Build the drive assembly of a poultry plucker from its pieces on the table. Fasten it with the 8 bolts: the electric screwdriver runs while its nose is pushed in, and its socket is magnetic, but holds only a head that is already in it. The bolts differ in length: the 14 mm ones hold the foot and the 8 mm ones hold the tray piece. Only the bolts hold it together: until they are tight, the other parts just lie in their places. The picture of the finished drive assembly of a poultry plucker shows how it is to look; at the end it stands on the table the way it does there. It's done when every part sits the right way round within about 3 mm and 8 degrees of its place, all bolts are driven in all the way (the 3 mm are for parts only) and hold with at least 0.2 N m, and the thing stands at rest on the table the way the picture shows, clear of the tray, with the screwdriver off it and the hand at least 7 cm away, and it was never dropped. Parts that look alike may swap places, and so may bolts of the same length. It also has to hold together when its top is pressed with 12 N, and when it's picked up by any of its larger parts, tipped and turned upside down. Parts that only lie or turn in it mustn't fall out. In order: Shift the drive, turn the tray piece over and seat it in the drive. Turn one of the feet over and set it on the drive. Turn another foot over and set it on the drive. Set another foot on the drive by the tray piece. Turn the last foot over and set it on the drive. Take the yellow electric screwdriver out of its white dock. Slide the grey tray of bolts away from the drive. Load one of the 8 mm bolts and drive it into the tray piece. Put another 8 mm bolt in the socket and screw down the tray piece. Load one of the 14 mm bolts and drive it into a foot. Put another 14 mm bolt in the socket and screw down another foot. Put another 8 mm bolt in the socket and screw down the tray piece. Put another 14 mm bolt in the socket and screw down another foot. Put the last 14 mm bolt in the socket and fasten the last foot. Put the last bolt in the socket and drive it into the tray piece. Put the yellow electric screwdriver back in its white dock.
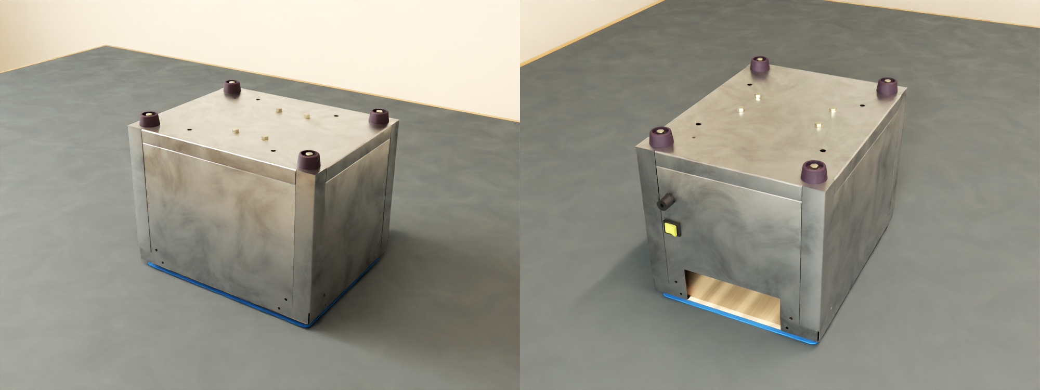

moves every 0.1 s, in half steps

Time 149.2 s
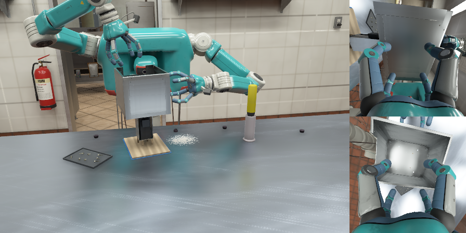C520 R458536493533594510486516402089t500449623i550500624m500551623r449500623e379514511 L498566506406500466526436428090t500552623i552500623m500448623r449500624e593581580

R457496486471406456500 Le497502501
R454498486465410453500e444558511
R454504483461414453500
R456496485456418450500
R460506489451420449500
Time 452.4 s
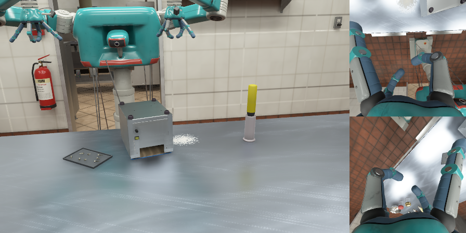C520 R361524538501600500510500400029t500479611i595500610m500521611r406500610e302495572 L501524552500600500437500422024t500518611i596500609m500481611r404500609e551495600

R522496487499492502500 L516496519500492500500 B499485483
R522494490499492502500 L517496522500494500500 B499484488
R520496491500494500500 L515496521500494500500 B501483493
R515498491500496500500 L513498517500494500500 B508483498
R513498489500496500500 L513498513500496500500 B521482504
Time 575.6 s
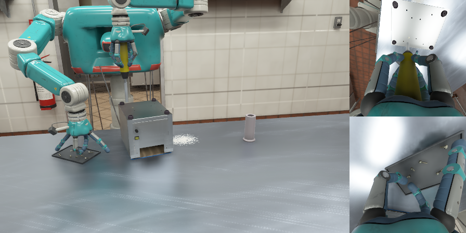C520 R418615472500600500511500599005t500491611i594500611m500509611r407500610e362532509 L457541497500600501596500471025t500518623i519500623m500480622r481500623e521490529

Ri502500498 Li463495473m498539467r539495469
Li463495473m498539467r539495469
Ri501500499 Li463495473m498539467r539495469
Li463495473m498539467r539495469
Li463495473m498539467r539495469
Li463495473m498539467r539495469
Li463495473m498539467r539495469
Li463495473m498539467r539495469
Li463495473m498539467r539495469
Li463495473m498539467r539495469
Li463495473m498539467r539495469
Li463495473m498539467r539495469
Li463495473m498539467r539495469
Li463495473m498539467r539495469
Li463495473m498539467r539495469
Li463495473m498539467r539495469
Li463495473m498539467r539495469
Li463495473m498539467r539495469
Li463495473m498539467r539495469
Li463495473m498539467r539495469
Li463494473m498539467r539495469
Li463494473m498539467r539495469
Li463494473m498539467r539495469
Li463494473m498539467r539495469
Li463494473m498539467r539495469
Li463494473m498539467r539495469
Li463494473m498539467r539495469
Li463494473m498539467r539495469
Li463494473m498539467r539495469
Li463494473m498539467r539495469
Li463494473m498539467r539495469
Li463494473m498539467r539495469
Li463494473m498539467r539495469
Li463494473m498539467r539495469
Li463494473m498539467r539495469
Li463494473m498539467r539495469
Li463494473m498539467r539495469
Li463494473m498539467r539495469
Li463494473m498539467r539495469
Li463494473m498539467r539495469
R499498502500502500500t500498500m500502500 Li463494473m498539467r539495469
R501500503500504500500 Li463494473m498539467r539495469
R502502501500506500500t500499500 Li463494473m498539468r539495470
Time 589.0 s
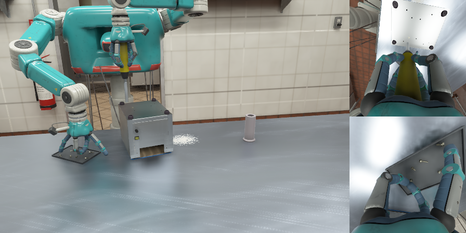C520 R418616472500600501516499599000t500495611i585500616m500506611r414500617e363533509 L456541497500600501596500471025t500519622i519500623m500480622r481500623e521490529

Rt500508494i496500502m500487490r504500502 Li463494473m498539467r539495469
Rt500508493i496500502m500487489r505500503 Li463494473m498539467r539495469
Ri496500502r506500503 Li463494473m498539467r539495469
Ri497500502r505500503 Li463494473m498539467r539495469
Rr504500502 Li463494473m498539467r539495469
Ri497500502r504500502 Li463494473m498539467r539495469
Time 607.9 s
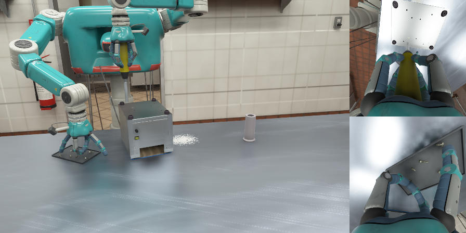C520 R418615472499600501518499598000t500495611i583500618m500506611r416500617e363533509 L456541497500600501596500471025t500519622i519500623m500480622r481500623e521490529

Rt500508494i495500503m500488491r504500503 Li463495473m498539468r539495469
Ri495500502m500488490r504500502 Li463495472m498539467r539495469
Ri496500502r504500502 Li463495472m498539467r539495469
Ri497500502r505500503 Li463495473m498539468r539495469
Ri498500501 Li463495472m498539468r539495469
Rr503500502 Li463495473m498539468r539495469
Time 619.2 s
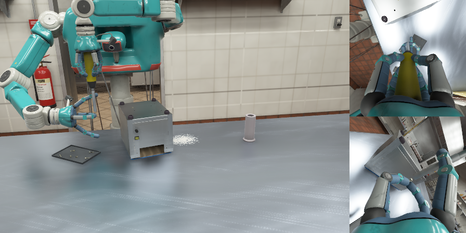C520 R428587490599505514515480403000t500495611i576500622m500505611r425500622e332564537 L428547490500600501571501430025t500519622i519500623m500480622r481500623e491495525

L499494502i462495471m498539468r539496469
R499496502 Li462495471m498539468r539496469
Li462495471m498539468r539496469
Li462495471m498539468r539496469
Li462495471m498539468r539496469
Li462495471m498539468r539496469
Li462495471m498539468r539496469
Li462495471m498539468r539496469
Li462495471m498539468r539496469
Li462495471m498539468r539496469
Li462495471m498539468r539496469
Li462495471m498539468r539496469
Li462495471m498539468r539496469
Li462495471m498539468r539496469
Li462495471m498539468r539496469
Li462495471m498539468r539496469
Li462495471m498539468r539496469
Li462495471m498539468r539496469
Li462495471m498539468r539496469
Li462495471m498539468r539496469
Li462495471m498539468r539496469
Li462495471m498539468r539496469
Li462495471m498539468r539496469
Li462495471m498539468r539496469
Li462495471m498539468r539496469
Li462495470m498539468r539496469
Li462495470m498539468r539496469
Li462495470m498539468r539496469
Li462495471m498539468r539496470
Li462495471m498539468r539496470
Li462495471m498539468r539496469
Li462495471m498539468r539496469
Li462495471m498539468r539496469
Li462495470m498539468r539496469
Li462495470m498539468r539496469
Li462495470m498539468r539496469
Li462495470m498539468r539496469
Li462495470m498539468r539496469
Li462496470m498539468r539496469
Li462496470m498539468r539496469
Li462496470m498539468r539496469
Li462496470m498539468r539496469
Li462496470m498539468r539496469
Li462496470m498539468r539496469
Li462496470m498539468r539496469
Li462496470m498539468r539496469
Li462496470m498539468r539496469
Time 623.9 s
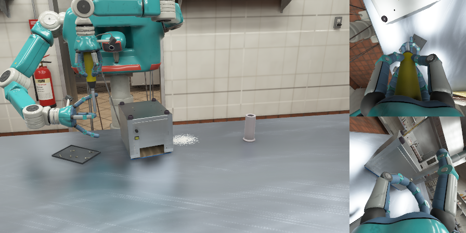C520 R428587490599505514515480403000t500495611i576500622m500505611r425500622e332564537 L428547490500600501571501430025t500519622i519500623m500480622r481500623e491495526

L499500502i462496470m498539468r539496469
L497506501i462496470m498539468r539496469
L497506501i462496470m498539468r539496469
L500502500i462496470m498539468r539496469
L502500501i462496470m498539468r539496469
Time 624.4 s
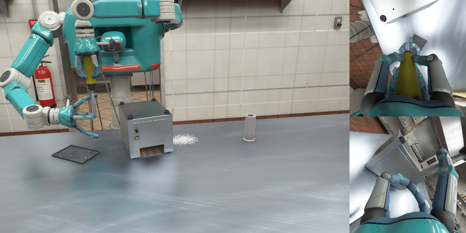C520 R428587490599505514515480403000t500495611i576500622m500505611r425500622e332564537 L428549490500600501571501430025t500519622i519500623m500480622r481500623e490496525

L501502503i462496471m498539469r539496469
L501500503i462496471m498539469r539496470
Li462496470m498539468r539496469
Li462496470m498539468r539496469
Li462496470m498539468r539496469
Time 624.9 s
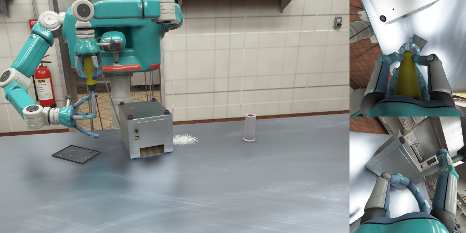C520 R428587490599505514515480403000t500495611i576500622m500506611r425500622e332564537 L428550490500600501571501430025t500519622i519500623m500480622r481500623e490496525

Li462496470m498539468r539496469
Li462496470m498539468r539496469
Li462496470m498539468r539496469
Li462496470m498539468r539496469
Li462496470m498539468r539496469
Li462496470m498539468r539496469
Li462496470m498539468r539496469
Li462496470m498539468r539496469
Li462496470m498539468r539496469
Li462496470m498539468r539496469
Li462496470m498539468r539496469
Li462496470m498539468r539496469
Li462496470m498539468r539496469
Li462496470m498539468r539496469
Li462496470m498539468r539496469
Li462496470m498539468r539496469
Li462496470m498539468r539496469
Li462496470m498539468r539496469
Li462496470m498539468r539496469
Li462496470m498539468r539496469
Li462496470m498539468r539496469
Li462496470m498539468r539496469
Li462496470m498539468r539496469
Li462496470m498539468r539496469
Li462496470m498539468r539496469
Li462496470m498539468r539496469
Li462496470m498539468r539496469
Li462496470m498539468r539496469
Li462496470m498539468r539496469
Li462496470m498539468r539496469
Li462496470m498539468r539496469
Li462496470m498539468r539496469
Li462496470m498539468r539496469
Li462496470m498539468r539496469
Li462496470m498539468r539496469
Li462496470m498539468r539496469
Li462496470m498539468r539496469
Li462496470m498539468r539496469
Li462496470m498539468r539496469
Li462496470m498539468r539496469
Li462496470m498539468r539496469
Rm500487489 Li462496470m498539468r539496469
Li462496470m498539468r539496469
Rt500505496m500491493 Li462496470m498539468r539496469
Rt500501499m500498499 Li462496470m498539468r539496469
Rt500499500m500501500 Li462496470m498539468r539496469
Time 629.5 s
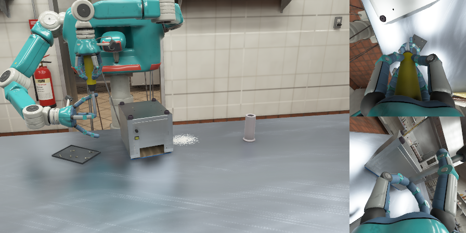C520 R428587490599505514515480403000t500495611i576500622m500506611r425500622e332564537 L428550490500600501571501430025t500519622i519500623m500480622r481500623e490496525

Rt500497500m500503500 Li462496470m498539468r539496469
Rt500497500m500504500 Li462496470m498539468r539496469
Li462496470m498539468r539496470
Ri501500499r499500499 Li462496470m498539469r539496470
Rt500499500i504500498r496500498 Li462496470m498539468r539496469
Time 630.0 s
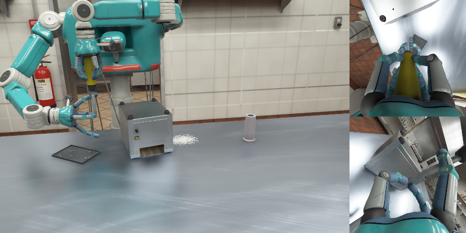C520 R428587490599505514515480403005t500491611i576500621m500509611r425500621e332564537 L428550490500600501571501430025t500519622i519500623m500480622r481500623e490496525

R497498501i508500496r492500496 L501494503i462496470m498539468r539496469
R493498500r493500497 L502492504i462496470m498539468r539496469
R484496500501500503500t500499500i508500495m500501500r491500495 L507488504i462496470m498539468r539496469
R472496497502500508500i509500494r489500494 L516478505i462496470m498539468r539496469
R463500496505502519500i511500493r489500493 L527466505i462496470m498539468r539496469
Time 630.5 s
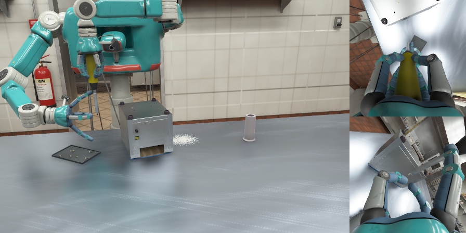C520 R423587489599509514515482403007t500490611i587500615m500510611r412500615e329562537 L430548491500600501571501430025t500519622i519500623m500480622r481500623e492495525

R456504492509504538500i509500493r492500494 L544454508i462496470m498539468r539496469
R455510489512506557500i506500495r495500496 L558452512i462496470m498539468r539496469
R460516489514510569500 L575462511i462496470m498539468r539496469
R464522490515512575500i503500498r497500497e476382436 L589474512i462496470m498539468r539496469
R471528489512516576500 L597484515i462496470m498539468r539496469
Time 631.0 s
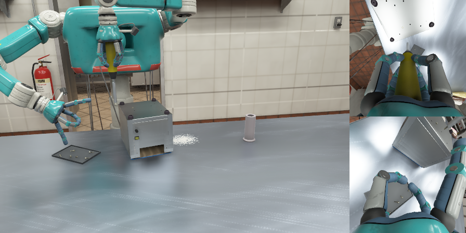C520 R412594486579561511512503401007t500490611i596500608m500510612r406500610e318540526 L450539493500600500571500430025t500519622i519500623m500480622r481500623e510490527

R477536491510522576500r498500498 L601490515i462496470m498539468r539496469
R480540495508526575500r498500498 L601492515i462496470m498539468r539496469
R482540498506526574500r498500498 L595494513i462496470m498539468r539496469
R482544498502528574500 L588500514i462496470m498539468r539496469
R484546495498528569500 L575504511i462496470m498539468r539496469
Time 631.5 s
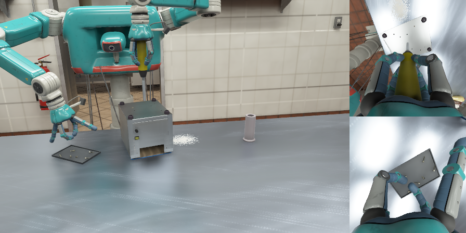C520 R406607484524597503484507402007t500490611i596500608m500510612r407500612e333519510 L475540496500600501571501430025t500519622i519500623m500480622r481500623e534491534

R489544495497522555500r498500498 L550510507i462496470m498539468r539496469
R493540500497514536500e569510486 L525514506i462496470m498539468r539496469
R495530501498508518500r498500498 L507512504i462496470m498539468r539496469
R496518502499504506500r498500498 L501506503i462496470m498539468r539496470
R498508503r498500498 Li462496470m498539468r539496470
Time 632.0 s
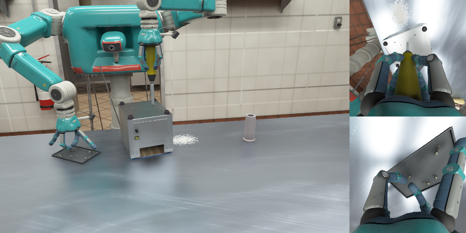C520 R403616484501600500473500404007t500490611i596500608m500510612r409500613e348521507 L481543496500600501571501430025t500519622i519500623m500480622r481500623e540493537

Li462496470m498539468r539496469
Li462496470m498539468r539496469
Li462496470m498539468r539496469
Rr496500497 Li462496470m498539468r539496469
Li462496470m498539468r539496469
Li462496470m498539468r539496469
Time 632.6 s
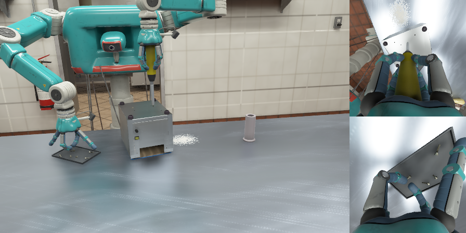C520 R404616484501600500473500404007t500490611i596500608m500510612r408500612e348521507 L481543496500600501571501430025t500519622i519500623m500480622r481500623e539493537

Rr497500497 L500496504i462496470m498539468r539496469
Rr497500497 Li462496470m498539468r539496469
Rr497500497 Li462496470m498539468r539496469
Rr498500498 Lt499475484i462496470m498539468r539496469
Li462496470m498539468r539496469
Li462496470m498539468r539496469
Rr498500498 Li462496470m498539468r539496469
Rr496500496 Li462496470m498539468r539496469
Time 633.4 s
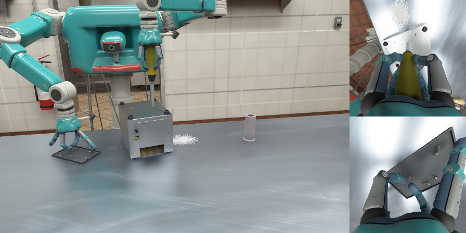C520 R404616484501600500473500404007t500490611i596500608m500510612r409500613e348521507 L481544496500600501571501430025t500519622i519500623m500480622r481500623e540493537

Li462496470m498539468r539496469
Li462496470m498539468r539496469
Li462496470m498539468r539496469
Li462496470m498539468r539496469
Li462496470m498539468r539496469
Li462496470m498539468r539496469
Li462496470m498539468r539496469
Li462496470m498539468r539496469
Li462496470m498539468r539496469
Li462496470m498539468r539496469
Li462496470m498539468r539496469
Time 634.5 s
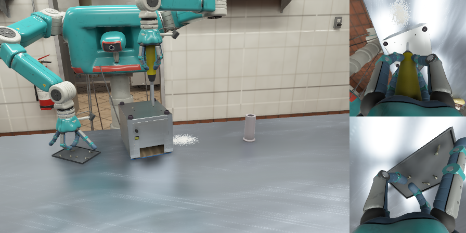C520 R404616484501600500473500404007t500490611i596500608m500510612r408500612e348521507 L481544496500600501571501430025t500519622i519500623m500480622r481500623e540493537

Li462496470m498539468r539496469
Li462496470m498539468r539496469
Li462496470m498539468r539496469
Li462496470m498539468r539496469
Li462496470m498539468r539496469
Li462496470m498539468r539496469
Li462496470m498539468r539496469
Li462496470m498539468r539496469
Li462496470m498539468r539496469
Li462496470m498539468r539496469
Li462496470m498539468r539496469
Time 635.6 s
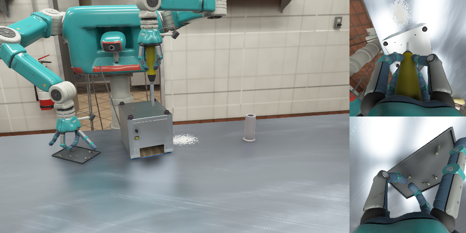C520 R404616484501600500473500404007t500490611i596500608m500510612r408500612e348521507 L481544496500600501571501430025t500519622i519500623m500480622r481500623e540493537

Li462496470m498539468r539496469
Li462496470m498539468r539496469
Li462496470m498539468r539496469
Li462496470m498539468r539496469
Li462496470m498539468r539496469
Li462496469m498539468r539496469
Li462496469m498539468r539496469
Li462496469m498539468r539496469
Li462496470m498539468r539496470
Li462496470m498539468r539496470
Li462496470m498539468r539496469
Li462496470m498539468r539496469
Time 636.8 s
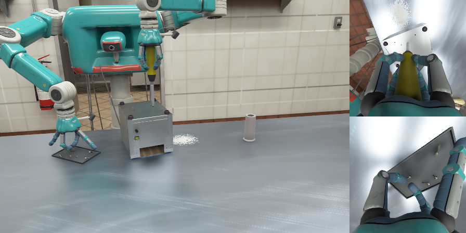C520 R404616484501600500473500404007t500490611i596500608m500510612r408500612e348521507 L481544496500600501571501430025t500519622i519500623m500480622r481500623e540493537

Li462496469m498539468r539496469
Li462496469m498539468r539496469
Li462496470m498539469r539496470
Li462496470m498539469r539496470
Li462496469m498539468r539496469
Li462496470m498539468r539496469
Li462496469m498539468r539496469
Li462496470m498539469r539496470
Li462496470m498539469r539496470
Li462496469m498539468r539496469
Li462496470m498539468r539496469
Li462496469m498539468r539496469
Li462496470m498539469r539496470
Li462496470m498539469r539496470
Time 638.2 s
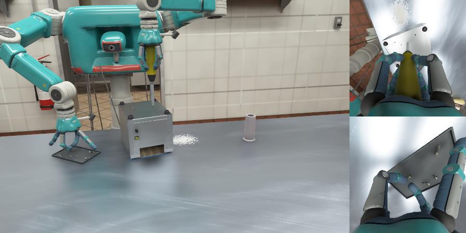C520 R404616484501600500473500404007t500490611i596500608m500510612r408500612e348521507 L481544496500600501571501430025t500519622i519500623m500480622r481500623e540493537

Li462496469m498539468r539496469
Li462496470m498539468r539496469
Li462496469m498539468r539496469
Li462496470m498539469r539496470
Li462496470m498539469r539496470
Li462496469m498539468r539496469
Li462496470m498539468r539496469
Li462496469m498539468r539496469
L499496502i462496470m498539469r539496470
L500502500i462496470m498539469r539496470
R499498502 L500510500i462496469m498539468r539496469
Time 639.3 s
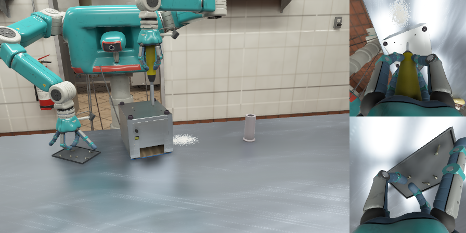C520 R404616484501600500473500404007t500490611i596500608m500510612r408500612e348521507 L481544496500600501571501430025t500519622i519500623m500480622r481500623e540493537

R499504502 Li462496470m498539468r539496469
R498512503 L499498502i462496469m498539468r539496469
R498514503 Li462496470m498539469r539496470
R499512502 Li462496470m498539469r539496470
R500508500 Li462496469m498539468r539496469
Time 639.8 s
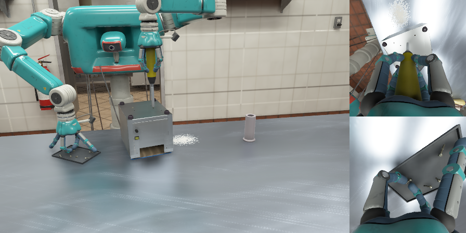C520 R403619484501600500473500404007t500490611i596500608m500510612r408500612e349524507 L481546496500600501571501430025t500519622i519500623m500480622r481500623e539494537

R500504500 Li462496470m498539468r539496469
Li462496469m498539468r539496469
R499500502 Li462496470m498539469r539496470
Rt500504500m500496500 Li462496470m498539469r539496470
Rt500505500m500495500 Li462496469m498539468r539496469
R499502502 Li462496470m498539469r539496469
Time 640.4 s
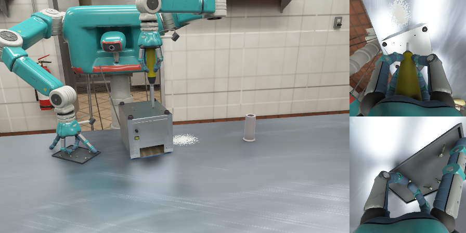C520 R403620483501600500473500404001t500493611i596500608m500507611r408500612e349524507 L481546496500600501571501430025t500519622i519500623m500480622r481500623e539494537

Rt500504500m500496500 Li462496469m498539468r539496469
Rt500502499i499500501m500497498 Li462496470m498539469r539496470
Rt500502498i498500502m500495497r498500498 Li462496470m498539469r539496470
Ri497500503m500495496r499500499 Li462496470m498539469r539496470
R498492503i496500503m500496497 Li462496470m498539469r539496469
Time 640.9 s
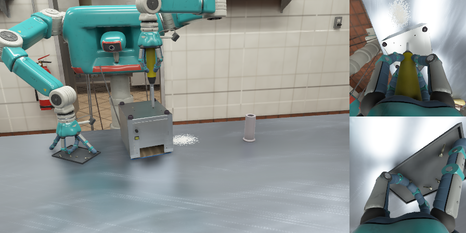C520 R403620483501600500473500404000t500494610i595500609m500506610r409500613e349524507 L481546496500600501571501430025t500519622i519500623m500480622r481500623e539494537

R500482504r499500499 Li462496470m498539469r539496469
R501474503t500503498m500496497r499500499 Li462496469m498539468r539496469
R499474502i496500503m500495497r499500499 Li462496469m498539468r539496469
R499482502t500504498i495500504m500494496r499500500 Li462496470m498539469r539496470
Rt500504497i495500504m500493495 Li462496470m498539469r539496470
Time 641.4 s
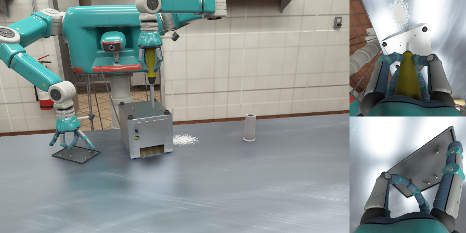C520 R403616484501600500473500404000t500495610i589500614m500506610r411500615e347521507 L481545496500600501571501430025t500519622i519500623m500480622r481500623e539494537

Rt500505496i495500504m500492494r500500499 Li462496470m498539469r539496470
Rt500506496m500491493r502500501 Li462496470m498539469r539496469
Rt500506495i498500501m500490492r505500503 Li462496470m498539469r539497469
Rt500507495i501500499m500489492r506500504 Li462496470m498539469r539496469
Ri501500499m500488491 Li462496470m498539469r539496470
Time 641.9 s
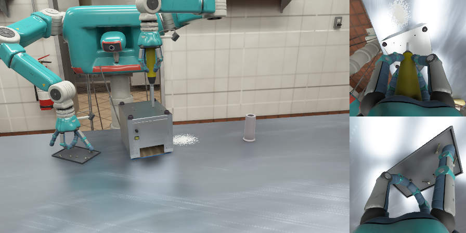C520 R403616484501600500473500404000t500495610i584500618m500506610r415500617e347521507 L481546496500600501571501430025t500519622i519500623m500480622r481500623e539494537

Ri502500499r506500503 Li462496470m498539469r539496470
Rt500507494i502500499r506500503 Li462496470m498539469r539497469
Rr505500503 Lt499474484i462496470m498539469r539497469
Rr505500502 Lt499474484i462496470m498539469r539497469
Rt500507495m500489491 Li462496470m498539469r539497470
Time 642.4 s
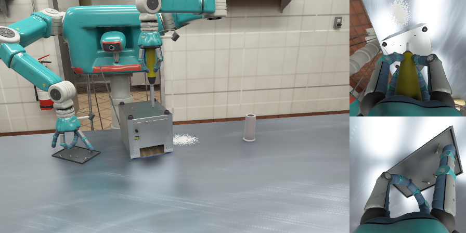C520 R403616484501600500473500404000t500495610i585500618m500505611r421500621e347521507 L481546496500600501571501430025t500519622i519500623m500480622r481500623e539494537

Rt500504497i501500499m500493495r501500500 Li462496469m498539468r539497469
Rt500502498i503500498m500496496r495500498 Li462496470m498539469r539497469
Ri504500497r492500496 Li462496470m498539469r539497469
Ri506500496r492500496 Li462496470m498539469r539497470
Rr494500496 Li462496469m498539468r539497469
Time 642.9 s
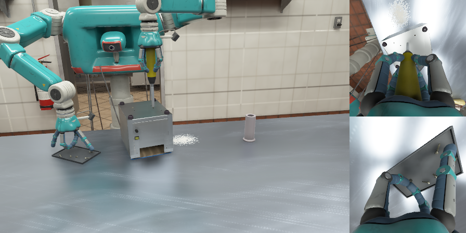C520 R403616484501600500473500404000t500495610i586500617m500505610r419500619e348521507 L481546496500600501571501430025t500519623i519500623m500480622r481500623e539494537

Rt500502499i504500497m500495497r495500497 Li462496470m498539469r539497469
Li462496470m498539469r539497469
Li462496470m498539469r539497470
Lt499474483i462496469m498539468r539497469
Rt500503498 Li462497470m497539469r539497469
Li462497470m497539469r539497469
Li462497470m497539469r539497470
Li462497470m497539469r539497470
Li462497470m497539469r539497469
Li462497470m497539469r539497469
Li462497470m497539469r539497469
Li462497470m497539469r539497470
Li462497470m497539469r539497470
Li462497470m497539469r539497469
Li462497470m497539469r539497469
Li462497470m497539469r539497469
Li462497470m497539469r539497470
Li462497470m497539469r539497470
Lt499474483i462497470m497539469r539497469
Li462497470m497539469r539497469
Lt499474483i462497470m497539469r539497469
Lt499474483i462497470m497539469r539497469
Lt499474483i462497470m497539469r539497469
Rm500495496 Lt499474483i462497470m497539469r539497469
Lt499474483i462497470m497539469r539497469
Lt499474483i462497470m497539469r539497469
Lt499474483i462497470m497539469r539497469
Lt499474483i462497470m497539469r539497469
Lt499474483i462497470m497539469r539497469
Lt499474483i462497470m497539469r539497469
Lt499474483i462497470m497539469r539497469
Lt499474483i462497470m497539469r539497469
Rt500502499 Lt499474483i462497470m497539469r539497469
Lt499474483i462497470m497539469r539497469
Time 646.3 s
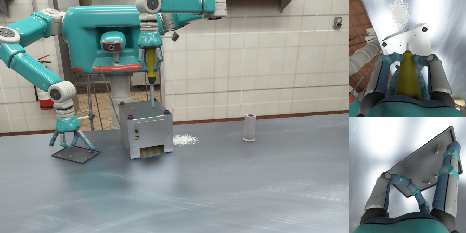C520 R403616484501600500473500404000t500495610i590500614m500505611r413500616e348521507 L481546496500600501571501430025t500519622i519500623m500480622r481500623e539494537

Lt499474483i462497470m497539469r539497469
Lt499474483i462497470m497539469r539497469
Lt499474483i462497470m497539469r539497469
Lt499474483i462497470m497539469r539497469
Lt499474483i462497470m497539469r539497469
Lt499474483i462497470m497539469r539497469
Lt499474483i462497470m497539469r539497469
Lt499474483i462497470m497539469r539497469
Lt499474483i462497470m497539469r539497469
Lt499474483i462497470m497539469r539497469
Lt499474483i462497470m497539469r539497469
Lt499474483i462497470m497539469r539497469
Lt499474483i462497470m497539469r539497469
Lt499474483i462497470m497539469r539497469
Lt499474483i462497470m497539469r539497469
Lt499474483i462497470m497539469r539497469
L501498503t499474483i462497470m497539469r539497469
L501502505t499474483i462497470m497539469r539497469
L501502505t499474483i462497470m497539469r539497469
Lt499474483i462497470m497539469r539497470
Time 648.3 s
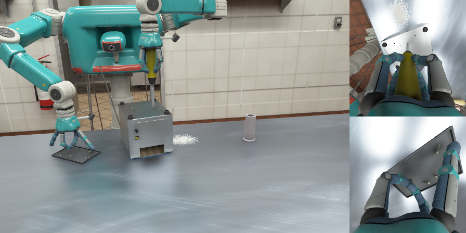C520 R403616484501600500473500404000t500495611i590500614m500505611r413500616e348521507 L481546496500600501571501430025t500519622i519500623m500480622r481500623e540494537

Lt499474483i462497470m497539469r539497470
Lt499474483i462497470m497539469r539497470
Lt499474483i462497470m497539469r539497470
Lt499474483i462497470m497539469r539497470
Lt499474483i462497470m497539469r539497470
Lt499474483i462497470m497539469r539497470
Lt499474483i462497470m497539469r539497470
Lt499474483i462497470m497539469r539497470
Lt499474483i462497470m497539469r539497470
Lt499474483i462497470m497539469r539497470
Lt499474483i462497470m497539469r539497470
Lt499474483i462497470m497539469r539497470
Lt499474483i462497470m497539469r539497470
Lt499474483i462497470m497539469r539497470
Lt499474483i462497470m497539469r539497470
Lt499474483i462497470m497539469r539497470
Lt499474483i462497470m497539469r539497470
Lt499474483i462497470m497539469r539497470
Lt499474483i462497470m497539469r539497470
Lt499474483i462497470m497539469r539497470
Lt499474483i462497470m497539469r539497470
Lt499474483i462497470m497539469r539497470
Lt499474483i462497470m497539469r539497470
Lt499474483i462497470m497539469r539497470
Lt499474483i462497470m497539469r539497470
Lt499474483i462497470m497539469r539497470
Lt499474483i462497470m497539469r539497470
Lt499474483i462497470m497539469r539497470
Lt499474483i462497470m497539469r539497470
Lt499474483i462497470m497539469r539497470
Rm500494495 Lt499474483i462497470m497538469r539497470
Lt499474483i462497470m497538469r539497470
Lt499474483i462497470m497538469r539497470
Lt499474483i462497470m497539469r539497470
Lt499474483i462497470m497538469r539497470
Lt499474483i462497470m497538469r539497470
Lt499474483i462497470m497538469r539497470
Lt499474483i462497470m497538469r539497470
Lt499474483i462497470m497538469r539497470
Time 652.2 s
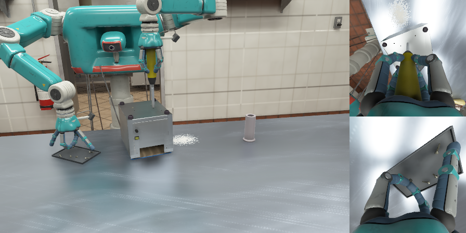C520 R403616484501600500473500404000t500495610i590500614m500505611r413500616e348521507 L481546496500600501571501430025t500519622i519500623m500480622r481500623e540494537

Lt499474483i462497470m497538469r539497470
Lt499474483i462497470m497538469r539497470
L499498502t499474483i462497470m497538469r539497470
R501488503499498497500 L499502502t499474483i462497470m497538469r539497470
R502480504500496493500 L501508503t499474483i462497470m497538469r539497469
R505472503502494485500 L501510503t499474483i462497470m497538469r539497469
R510466504504490474500 L499510502t499474483i462497470m497538469r539497470
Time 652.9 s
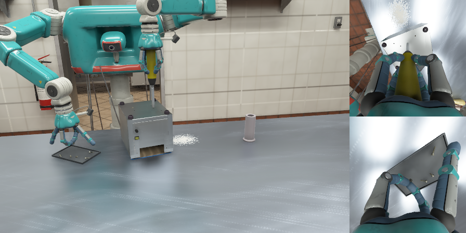C520 R404612484509600501477503403000t500495610i590500614m500505611r413500616e344520507 L481547496500600500571500430025t500519622i519500623m500480622r481500623e540495537

R511462505503486464500 Lt499474483i462497470m497538469r539497470
R512462507503484457500e440498517 Lt499474483i462497470m497538469r539497469
R516464505502482454500 L501506503t499474483i462497470m497538470r539497469
R517466503499482455500 Lt499474483i462497470m497538470r539497469
R516466505498484454500 L500506500t499474483i462497470m497538470r539497470
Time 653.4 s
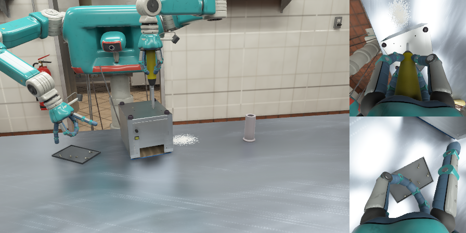C520 R409602485547588506495510401000t500495610i590500614m500505611r413500616e329521512 L481548496500600500571500430025t500519622i519500623m500480622r481500623e540495537

R513466506498486454500 L500506500t499474483i462497470m497538470r539497470
R514466504498486454500 Lt499474483i462497470m497538470r539497469
R516466505495486455500 L501506503t499474483i462497470m497538470r539497469
R517466506493486454500 Lt499474483i462497470m497538470r539497469
R520470505493488454500 Lt499474483i462497470m497538469r539497469
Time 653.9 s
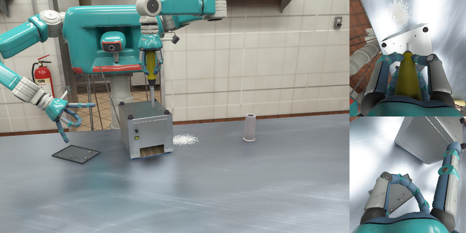C520 R414593487578561511511504401000t500495610i590500614m500505611r413500616e319534522 L481548496500600501571500430025t500519622i519500623m500480622r481500623e540495537

R525476508490490454500 L499506502t499474483i462497470m497538470r539497470
R531482510490490454500 Lt499474483i462497470m497538470r539497470
R533486511490492454500t500503498m500493494 Lt499474483i462497470m497538470r539497469
R534488509489494453500m500492494r502500501 L502506501t499474483i462497470m497538470r539497469
R531490510489496453500t500504498i499500500m500491493r503500502e538568533 Lt499474483i462497470m497538470r539497469
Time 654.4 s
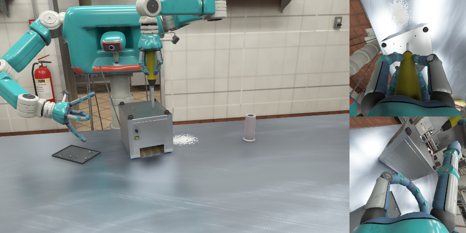C520 R423589489596524513517488402000t500495610i590500614m500505611r414500616e324554532 L481548496500600501571500430025t500519622i519500623m500480622r481500623e540495537

R530490509490496459500t500505497m500490492r504500502 Lt499474483i462497470m497538470r539497469
R524492507493498470500i499500501m500490491r504500502 L500506500t499474483i462497470m497538470r539497470
R516492505495500478500t500505496m500489490r504500502 Lt499474483i462497470m497538470r539497470
R508494502t500503498i501500499m500491493r503500502 L501506503t499474483i462497470m497538470r539497469
Rt500501500i502500498m500494495r499500500 Lt499474483i462497470m497538470r540497469
